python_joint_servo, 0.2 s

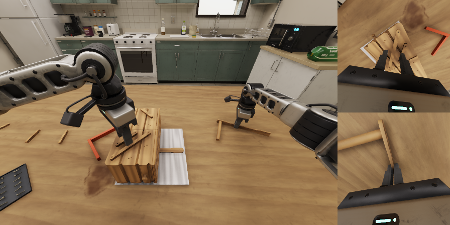R joints 75 26 -78 27 -101 80 -67, 601 -350 17, 0 0 -100, 92 -38 0, 5. L joints 88 42 -75 121 -85 102 -145, 359 137 199, 0 0 -100, 69 72 0, 33. Torso joints 353. Base. Camera 126 2 477, 78 2 -62, 2 -100 0
right.servo_j([1.307, 0.452, -1.367, 0.473, -1.756, 1.400, -1.165])
right.gripper.move(0.005)
left.servo_j([1.531, 0.741, -1.304, 2.106, -1.477, 1.787, -2.538])
left.gripper.move(0.033)
torso.move(0.353)
base.move(0.000, 0.000, 0.000)

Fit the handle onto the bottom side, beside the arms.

right.servo_j([1.309, 0.453, -1.368, 0.476, -1.757, 1.403, -1.163])
right.gripper.move(0.000)
left.servo_j([1.531, 0.742, -1.300, 2.103, -1.475, 1.782, -2.534])
